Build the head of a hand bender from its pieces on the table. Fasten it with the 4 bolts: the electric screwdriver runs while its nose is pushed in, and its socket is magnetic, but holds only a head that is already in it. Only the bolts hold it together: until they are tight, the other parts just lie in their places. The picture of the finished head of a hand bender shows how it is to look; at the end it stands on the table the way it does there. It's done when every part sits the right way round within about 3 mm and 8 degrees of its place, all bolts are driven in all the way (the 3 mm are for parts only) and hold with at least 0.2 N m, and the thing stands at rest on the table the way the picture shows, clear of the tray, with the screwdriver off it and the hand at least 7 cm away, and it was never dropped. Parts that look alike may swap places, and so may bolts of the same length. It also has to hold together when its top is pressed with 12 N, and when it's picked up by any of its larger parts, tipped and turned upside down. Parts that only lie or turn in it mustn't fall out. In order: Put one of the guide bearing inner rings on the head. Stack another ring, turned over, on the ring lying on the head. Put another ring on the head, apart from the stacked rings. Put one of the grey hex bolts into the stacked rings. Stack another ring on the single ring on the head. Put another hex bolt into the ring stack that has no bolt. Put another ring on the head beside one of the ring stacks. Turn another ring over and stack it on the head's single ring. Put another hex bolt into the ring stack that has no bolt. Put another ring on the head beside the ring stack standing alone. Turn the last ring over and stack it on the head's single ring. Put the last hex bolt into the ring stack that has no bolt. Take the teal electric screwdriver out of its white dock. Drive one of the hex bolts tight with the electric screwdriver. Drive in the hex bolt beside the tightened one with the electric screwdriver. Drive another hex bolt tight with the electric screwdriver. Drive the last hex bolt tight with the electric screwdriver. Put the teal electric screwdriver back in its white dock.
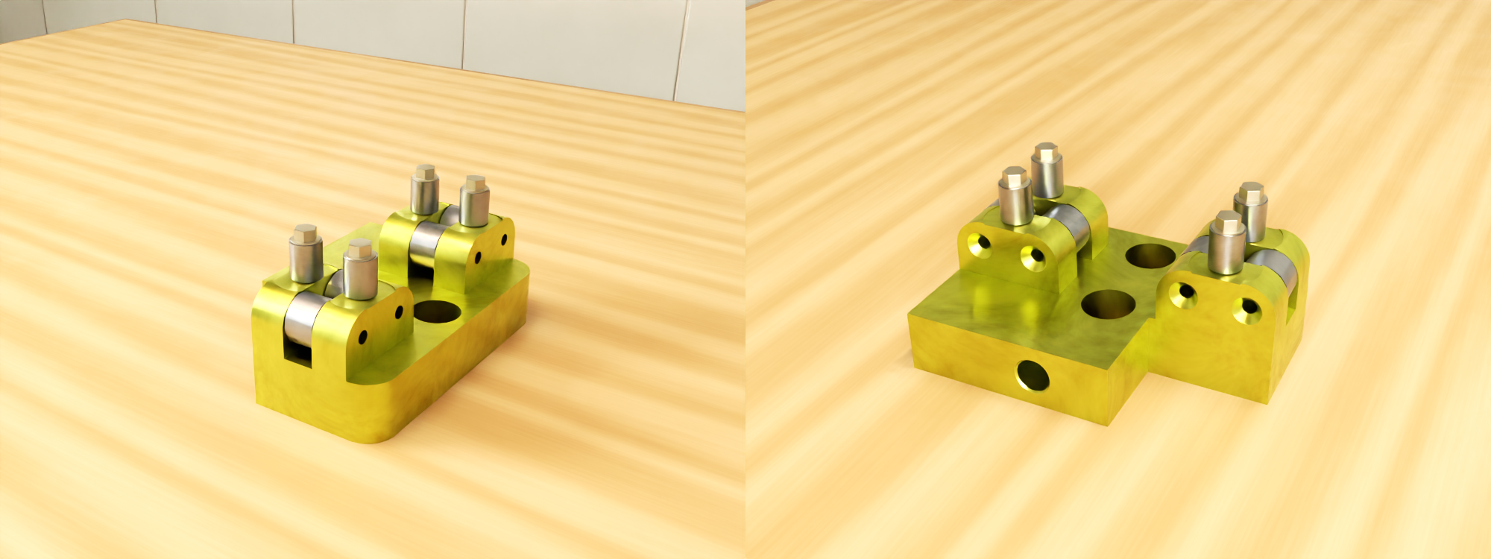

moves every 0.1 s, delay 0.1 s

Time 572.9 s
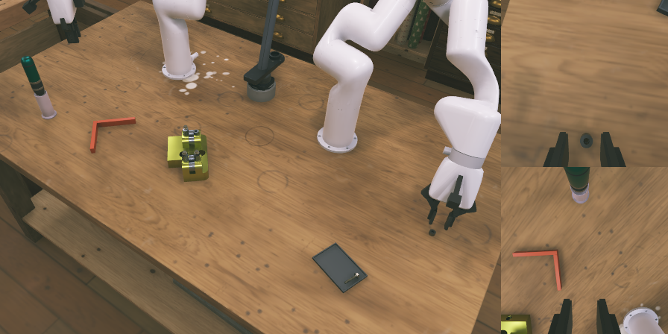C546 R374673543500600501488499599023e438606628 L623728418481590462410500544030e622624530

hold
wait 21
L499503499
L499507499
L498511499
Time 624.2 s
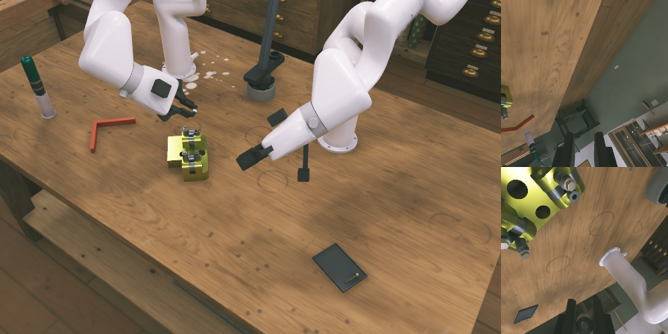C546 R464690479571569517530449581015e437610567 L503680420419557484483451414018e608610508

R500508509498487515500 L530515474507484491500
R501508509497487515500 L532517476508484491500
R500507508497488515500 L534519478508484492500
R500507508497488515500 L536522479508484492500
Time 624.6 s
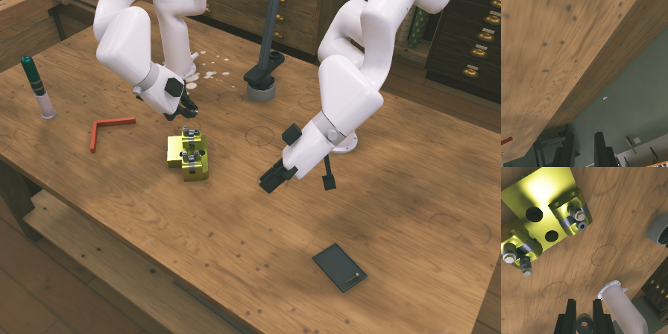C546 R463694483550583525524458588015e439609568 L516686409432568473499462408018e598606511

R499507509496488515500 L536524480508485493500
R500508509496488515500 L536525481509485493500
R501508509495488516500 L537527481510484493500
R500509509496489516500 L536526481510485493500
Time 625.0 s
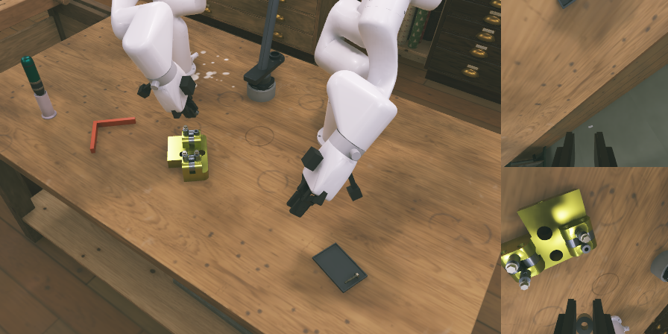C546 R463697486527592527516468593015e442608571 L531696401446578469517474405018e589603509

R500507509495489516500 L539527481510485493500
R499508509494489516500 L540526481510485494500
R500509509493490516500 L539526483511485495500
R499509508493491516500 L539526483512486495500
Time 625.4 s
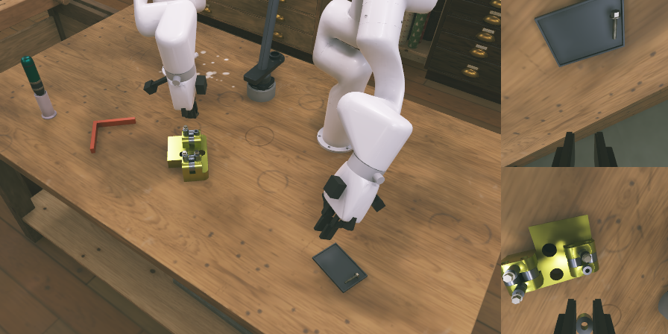C546 R463700490501598522507478597015e444606576 L547707394460587471535486408018e578601501

R499509510493490516500 L539526482511486495500
R499509510493490516500 L533528485510488496500
R500509509492491516500 L525530488508491497500
R500512510492492516500 L516532492505494498500
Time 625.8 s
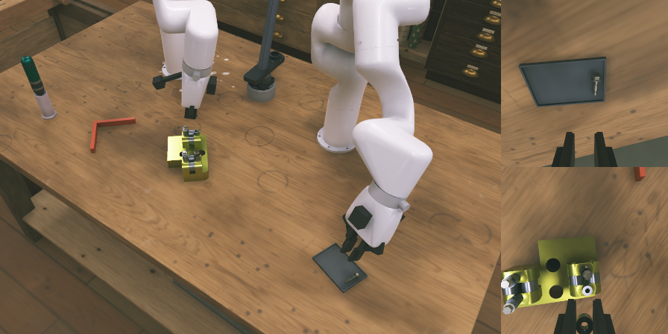C546 R462704494477597510497489599015e445604581 L562719387470593479552497414018e565604487

R500515509492493515500 L507530496502497500500e480514475
R500523507494495511500 L503522498
R500528504495496507500 L502515500
R498524502 L500506499
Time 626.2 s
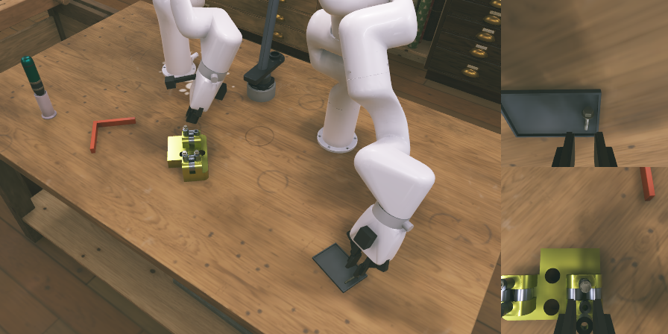C546 R462711496459591498490498599015e447604583 L566730386471594481555500417018e557610476

R500515501499499501500 L500503501500500499500
R500507500
L500499500
hold
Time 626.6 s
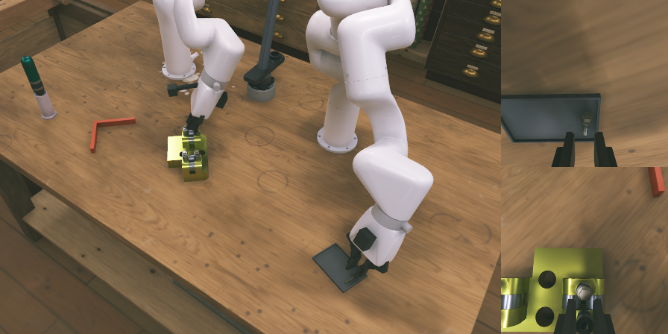C546 R462717497457590496488499599015e448605581 L566731386472594481555500417018e556611475

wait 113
L500501500
R500503500 L501504499500502500500
R500505499 L502508499500504500500
R500506500 L501509499
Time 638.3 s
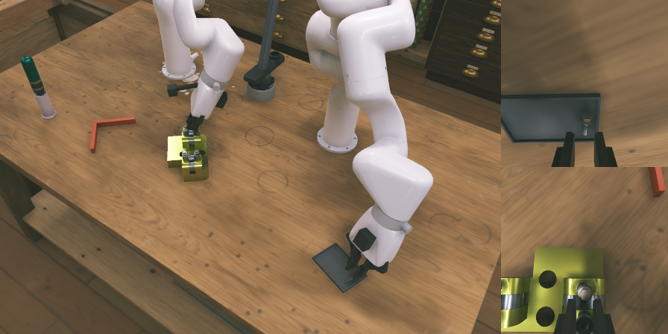C546 R462717497458590496488499599015e448605580 L566732385472594482554500416018e556611475

R501504500 L500509499500502500500
R501503500 L500508500
R501503500 L501507500
R500502500 L499505501
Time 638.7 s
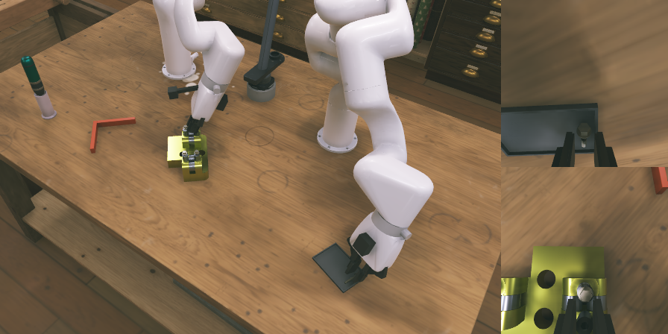C546 R462719497457590496488499599015e449606579 L566735385471594482551500414018e555613471

hold
hold
L500501500500500500488
hold
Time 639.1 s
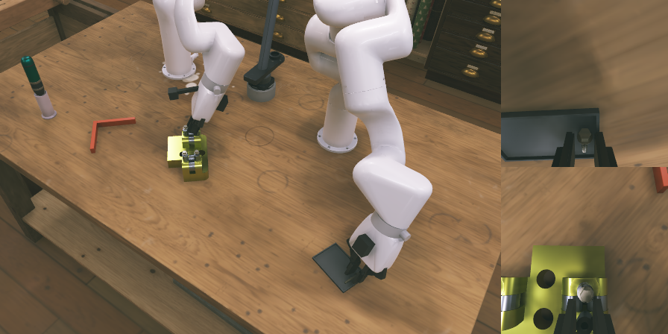C546 R462720497458590496488499599015e449606579 L566736385471594482551500414019e554613471

hold
hold
hold
hold
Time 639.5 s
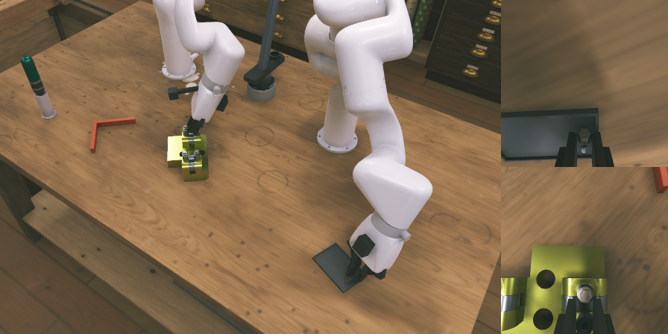C546 R462720497458590496488499599015e449606579 L566736385471594482551500414014e554613471

hold
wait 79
R500500500500500500514
R500500500500500500508
hold
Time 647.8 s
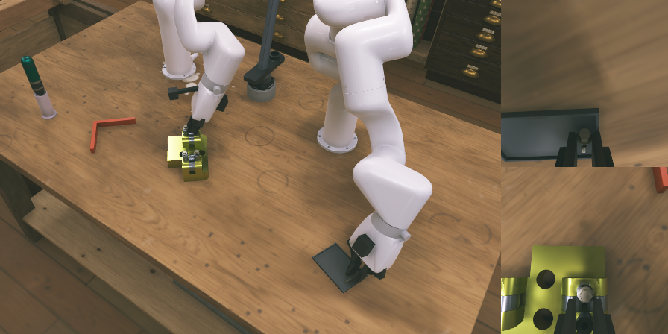C546 R462720497457590496488499599015e449606579 L566736385471594482551500414014e554613471

hold
hold
R500496500 L500496500
R500489501 L500490500
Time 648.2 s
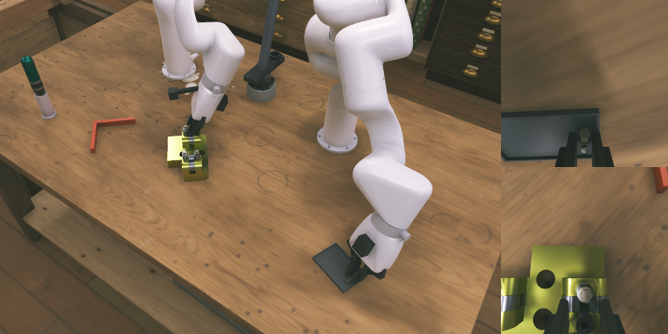C546 R462720497457590496488499599029e449606579 L566736385471594482551500414014e554613471

R498479502 L500478500500500500500
R494471503500500499500 L499469502501502499500
R483469508500500497500 L493470509502507497500
R471473514501500496500 L485481519503513494500
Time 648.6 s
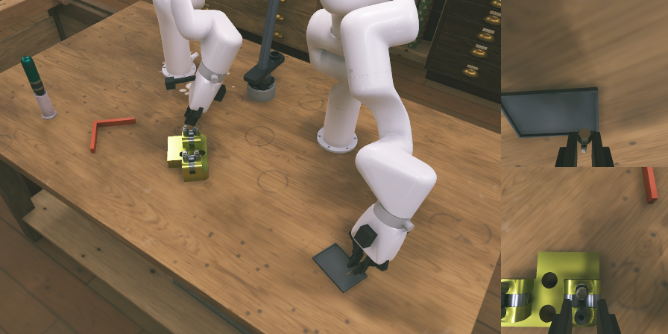C546 R460710498459591495488500599023e446604584 L566727386472595483550500413014e557610476

R462478519501501495500 L480490525504516492500
R461480520501500494500 L480494525503516491500
R458483522501500494500 L479496525503516491500
R457484522501500494500e475502538 L478496525502517491500
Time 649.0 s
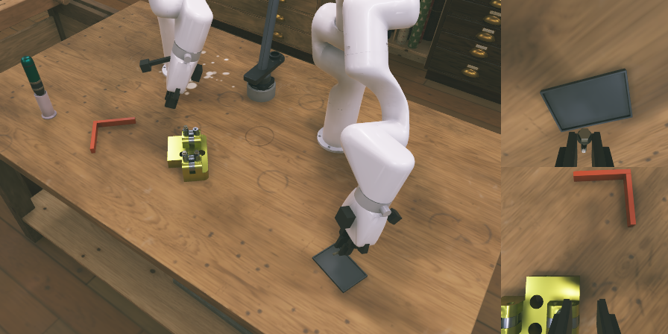C546 R445701505466594496488500599023e436601599 L558723396480598493529499404014e561605486

R457485523501501494500 L478496526502517491500
R458485524501501494500 L479495526501516492500
R457483524501500494500 L478495527501517492500
R458483523501500494500e485511535 L480495524500517491500
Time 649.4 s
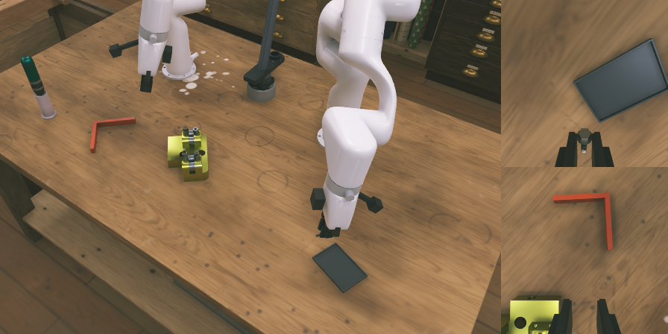C546 R427694515475597497489500599023e426603616 L548721407492600499505499400014e567603493

R456484524501500494500 L479495525500517491500
R458485522501500494500 L480495524499516491500
R456484522502501494500 L480495525498517491500
R456482521501501495500e495510519 L480496526498517491500
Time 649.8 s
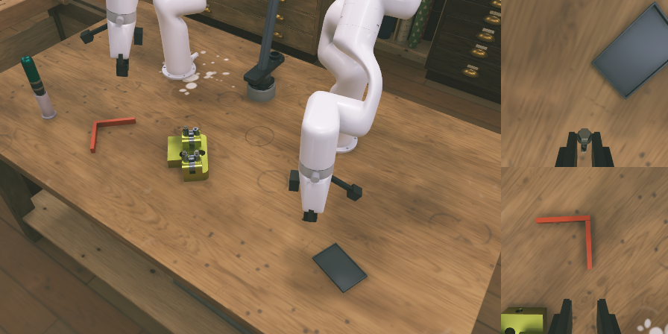C546 R409688525484599498488500599023e421608630 L540719417505600498480499402014e574602499

R456481522501500495500 L480495525498516491500
R456480523501500494500 L478495525497517492500
R459482523501500494500e498506509 L479495524496517492500
R461483522501500495500 L480496524496516492500
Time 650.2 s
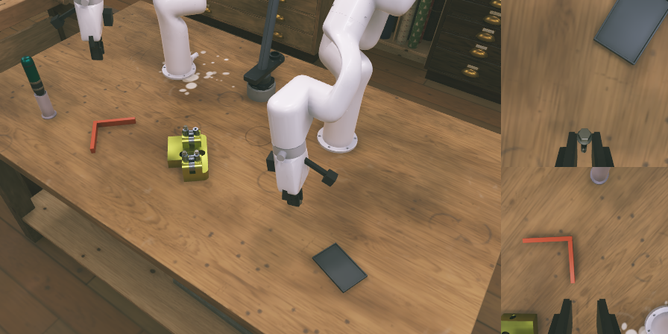C546 R390680534492600499488500599023e420612638 L531717428516598491457499410014e579601502

R464485519501500496500 L479494525495517492500
R472487514501500496500e497500498 L481495525495516493500
R479491510 L479495525495517493500
R487494506501500499500 L480495524495516493500
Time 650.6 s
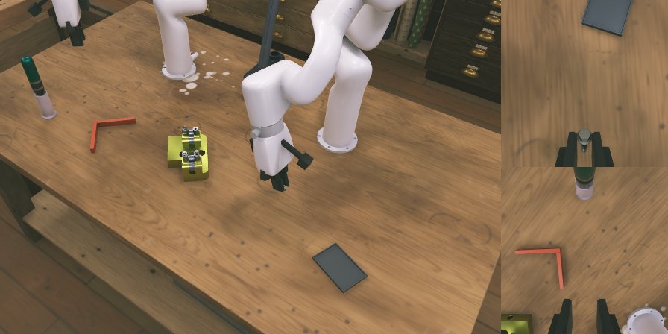C546 R376674542499600500488500599023e419614640 L522715438523595479436498423014e581602505

R494497503 L479495523494516494500
L478495523493516494500
L478495524493516495500
L477495525492517495500
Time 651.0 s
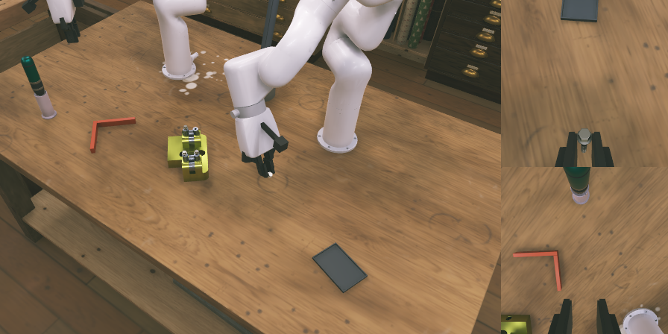C546 R374673543500600500488500599023e419613639 L513712448525590465419499441014e581601506

L479496523492516496500
L478496525492517496500
L479496524492516496500e495500498
L477496525492517497500
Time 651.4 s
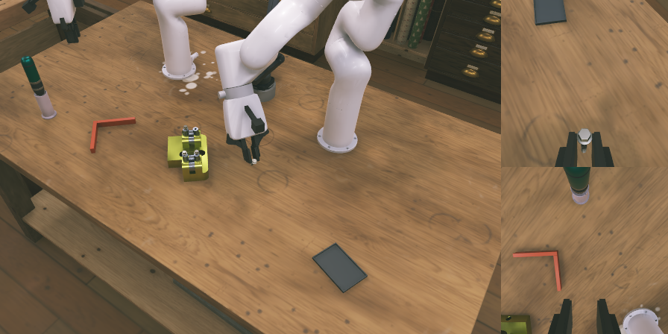C546 R374673543500600501488499599023e419613639 L504710458520584449407499462014e580601507

L478496523492516498500
L478495524491517498500
L479495525491517499500
L479495526491516500500
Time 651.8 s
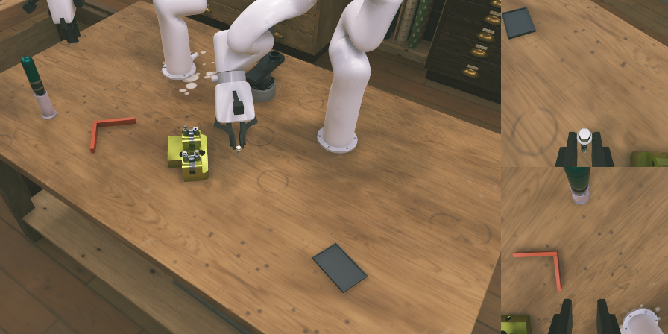C546 R374673543500600501488499599023e419613639 L494709468508576435401499486014e577601507

L479495525491516500500
L478494525491517500500
L477494526491517501500
L476495526491516502500
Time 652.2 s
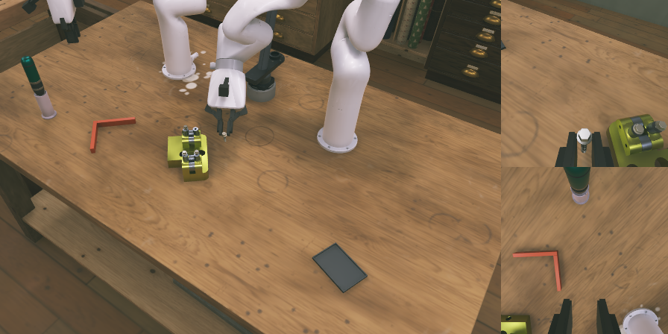C546 R374673543500600501488499599023e419613639 L485706478491567426401499510014e575601509

L477496524491516502500
L476495524491517503500
L477495524492517503500
L478495525492517504500
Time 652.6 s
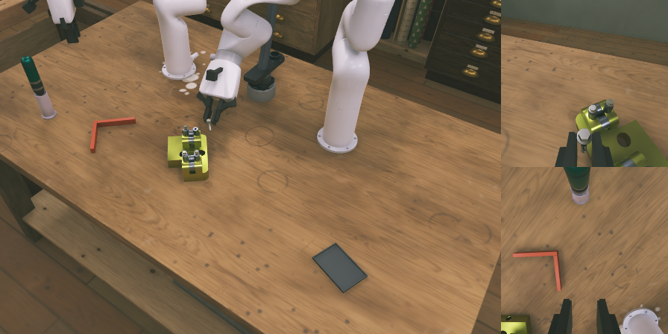C546 R374673543500600501488499599023e419613639 L475704489471557423406498533014e570601510

L479499524492516504500
L480503522493515504500
L485513516495511503500
L492523510498506502500
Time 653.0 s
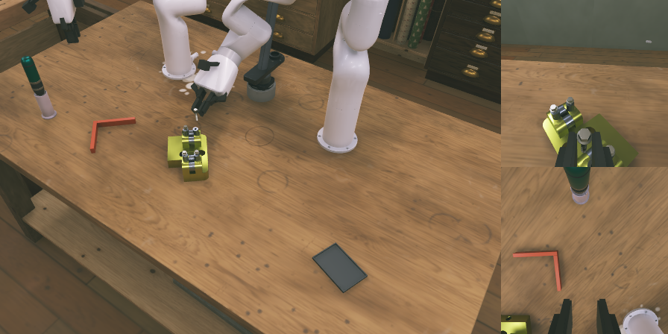C546 R374673543499600501488499599023e419613639 L466705498452547426416498554014e565601512

L499524502499502501500
L500517501
L500509500
hold
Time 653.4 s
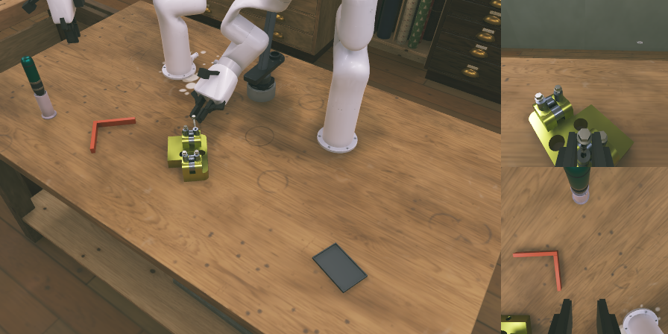C546 R374673543499600501488499599023e419613639 L465713500449545427417498556014e556603513

hold
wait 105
R500500500500500499533
R496501502 L500501500
R490502505 L501503500
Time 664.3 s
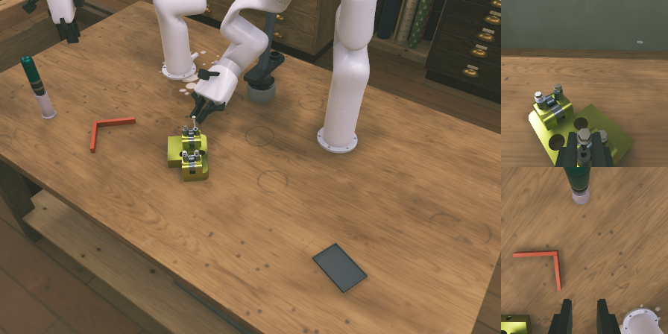C546 R374673543500600501488499599023e419613639 L465713500449545427417498556014e555603513

R478503510 L501504500
R466504514e496500498 L501504500
R456505512
R453506503 L500501500
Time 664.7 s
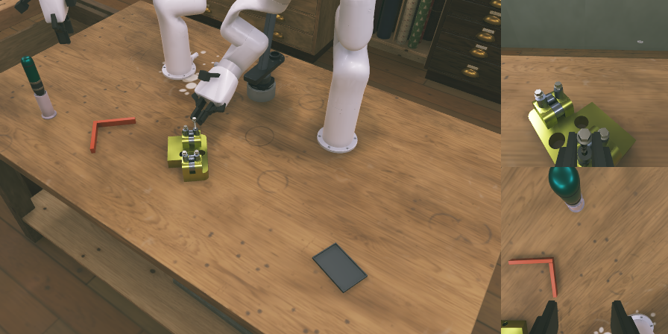C546 R365674546500600501488500599054e418613638 L466715500449545427417498556014e554603513

R453507490e486489467
R454508480
R465507474e485491458
R473504474
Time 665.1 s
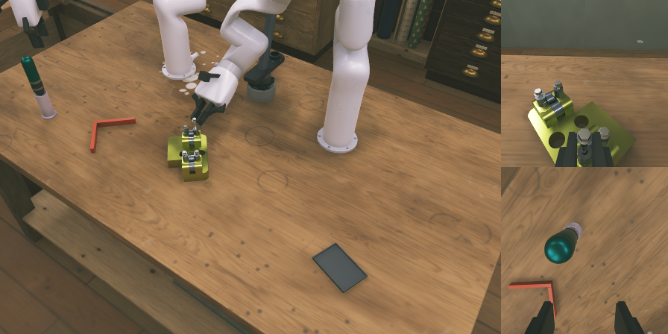C546 R346677543501600501488499599056e413609625 L466715500449545427417498556014e554604513

R482503480
R490501485
R495501491
hold
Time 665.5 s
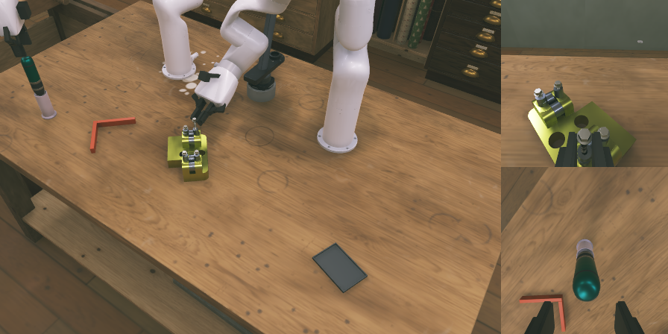C546 R337679535501600501488499599056e408608613 L466715500449545427417498556014e554604513

hold
R500500499500500501500
hold
hold
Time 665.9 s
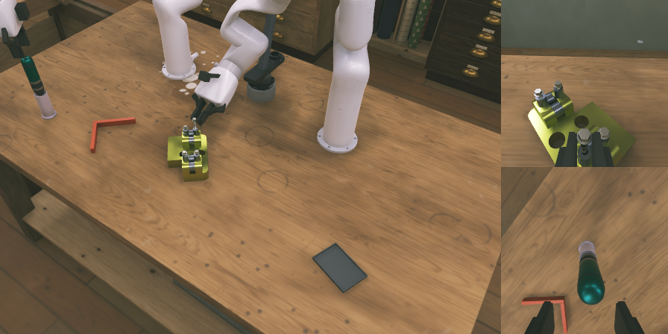C546 R337679534500600501488499599056e408608613 L466715500449545427417498556014e554604513

hold
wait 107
R500501501
R499505503 L500500501
R498511504
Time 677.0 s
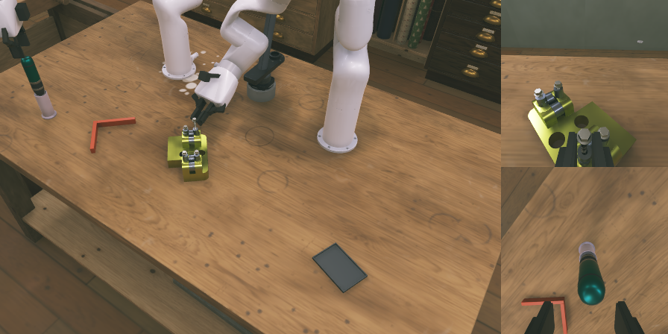C546 R337679534500600501488499599056e408608613 L466715500449545427417498556014e554604513

R498518505
R498522504
R499525503
R500524501
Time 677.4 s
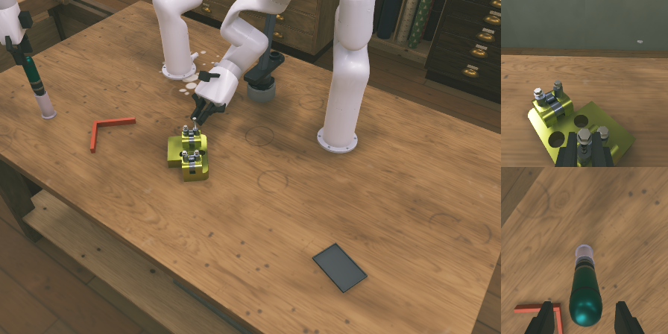C546 R336687536500600501488499599056e407608614 L466715500449545427417498556014e554604514

R501523499
R500520500
R500515500
R500508500
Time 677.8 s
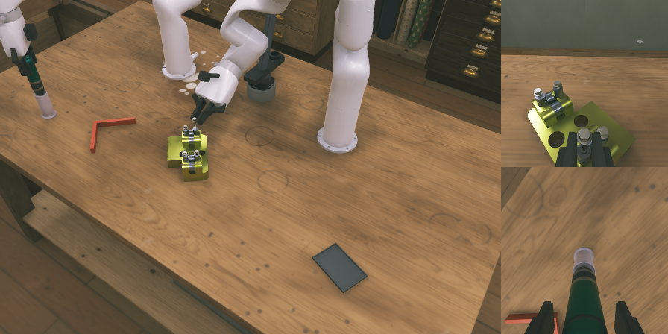C546 R336696536500600501488499599056e405609614 L466715500449545427417498556014e554604513

R500503500
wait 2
R500500500500500500460
R500500500500500500460
R500500500500500500460
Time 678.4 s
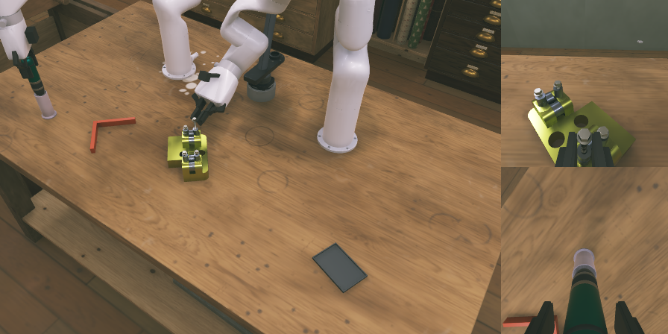C546 R336697536500600501488499599056e404610614 L466715500449545427417498556014e554604513

hold
R500500500500500500460
R500500500500500500460
hold
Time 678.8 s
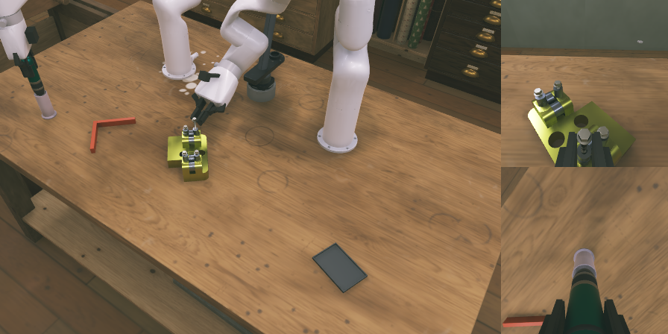C546 R336697536500600501488499599035e404610614 L466715500449545427417498556014e554604513

hold
hold
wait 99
L499501500
hold
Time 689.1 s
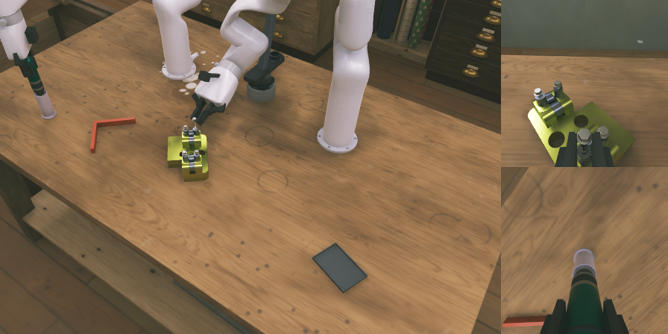C546 R336697536500600501488499599035e404610614 L466715500449545427417498556014e554604513

L500501500
L500501501
hold
L500502501
